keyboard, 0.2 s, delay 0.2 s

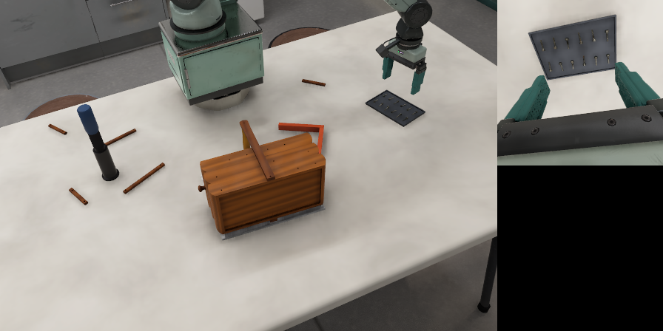R 379 831 1147, 0 100 0, -61 0 79, 94. Camera 920, -5 70 71, 100 8 0

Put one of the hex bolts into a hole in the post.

> a2 f2 w1 i1 e9 j3
